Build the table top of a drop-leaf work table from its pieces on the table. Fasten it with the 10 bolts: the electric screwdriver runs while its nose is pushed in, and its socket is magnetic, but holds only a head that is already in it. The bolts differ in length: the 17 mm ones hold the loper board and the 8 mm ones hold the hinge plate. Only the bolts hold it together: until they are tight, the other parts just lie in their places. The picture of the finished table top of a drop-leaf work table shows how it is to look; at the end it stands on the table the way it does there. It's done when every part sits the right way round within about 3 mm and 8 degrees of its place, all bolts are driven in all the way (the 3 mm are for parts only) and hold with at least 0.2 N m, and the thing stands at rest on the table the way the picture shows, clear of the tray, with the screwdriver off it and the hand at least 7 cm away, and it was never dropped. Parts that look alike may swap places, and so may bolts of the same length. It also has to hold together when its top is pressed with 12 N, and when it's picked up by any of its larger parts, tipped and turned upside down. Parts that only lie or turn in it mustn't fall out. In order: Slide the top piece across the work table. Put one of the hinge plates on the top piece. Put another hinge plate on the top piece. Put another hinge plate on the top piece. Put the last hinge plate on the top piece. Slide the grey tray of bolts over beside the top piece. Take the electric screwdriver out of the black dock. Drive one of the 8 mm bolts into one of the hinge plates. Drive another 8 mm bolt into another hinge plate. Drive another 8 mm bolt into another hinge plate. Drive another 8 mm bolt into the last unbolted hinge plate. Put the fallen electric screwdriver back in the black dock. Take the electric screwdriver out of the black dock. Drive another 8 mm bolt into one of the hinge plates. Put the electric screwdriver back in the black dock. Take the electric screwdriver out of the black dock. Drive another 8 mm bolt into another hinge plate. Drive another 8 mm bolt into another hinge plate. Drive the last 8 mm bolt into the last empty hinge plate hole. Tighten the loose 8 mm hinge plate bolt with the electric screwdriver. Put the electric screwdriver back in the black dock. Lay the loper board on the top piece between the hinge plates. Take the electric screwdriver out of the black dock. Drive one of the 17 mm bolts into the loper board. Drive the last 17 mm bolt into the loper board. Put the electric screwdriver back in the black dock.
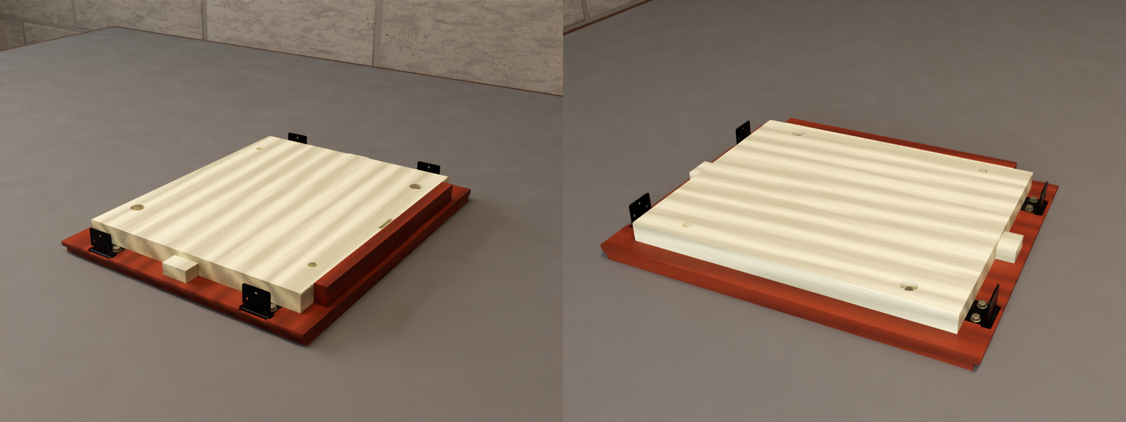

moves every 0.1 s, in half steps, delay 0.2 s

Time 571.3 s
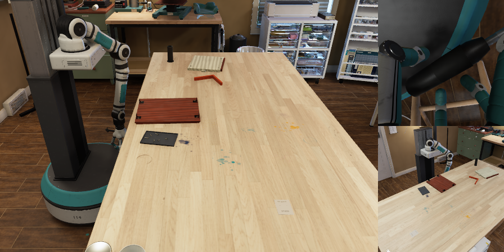C531 R385809690500600500593500538061t500461647i611464631m523531647r477531646l388464630e397646705

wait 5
Rt500503500i501499499m498497500r502498500
Rt500505500m497496500r503497500
Rt500505500m497496500r503497500
Rt500505500i501500499m497496500r503496500
Rr502496500
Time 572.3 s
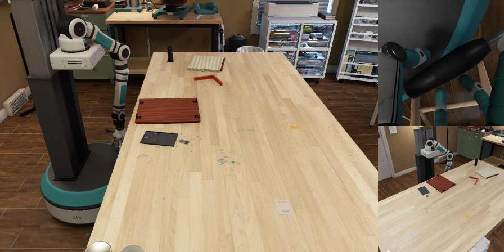C531 R385810690500600500593500538055t500465647i612463630m521528647r479530646l388464630e396647705

Rt500503499m498498499r501498500
Rt500508497i499500501m496494498r503495498l503501503
Rt500500501i502499498m500499500r501499500l500500499
Rt500501501m499499501r501499501l499500499
Rt500497501m499499501r502498501
